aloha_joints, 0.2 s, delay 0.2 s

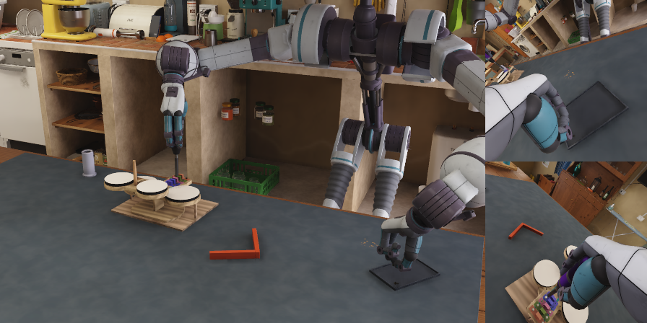R joints 46 74 -10 118 73 -67 12, 643 -419 977, 0 1 -100, 94 34 1, 24, tips 22 36 153, 33 80 154, 9 82 154. L joints 102 42 -85 65 118 -87 -113, 773 284 796, 7 -5 -100, 64 76 0, 0, tips 24 -50 133, 28 -66 135, 9 -55 85. Torso joints 419. Base. Camera 2017 472 1547, -84 -41 -37, -44 90 0
[1.774, 0.738, -1.485, 1.137, 2.052, -1.524, -1.976, 0.00, 0.024, -0.050, 0.133, 0.028, -0.066, 0.135, 0.009, -0.055, 0.085, 0.810, 1.285, -0.180, 2.060, 1.270, -1.178, 0.204, 0.21, 0.022, 0.036, 0.153, 0.033, 0.080, 0.154, 0.009, 0.082, 0.154, 0.419, 0.000, 0.000, 0.000]

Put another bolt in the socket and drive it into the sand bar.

[1.736, 0.855, -1.421, 1.375, 2.089, -1.231, -1.833, 0.00, 0.024, -0.052, 0.132, 0.028, -0.064, 0.134, 0.009, -0.055, 0.085, 0.831, 1.277, -0.189, 2.066, 1.263, -1.194, 0.212, 0.08, 0.023, 0.064, 0.143, 0.032, 0.070, 0.151, 0.009, 0.066, 0.147, 0.418, 0.000, 0.000, 0.000]
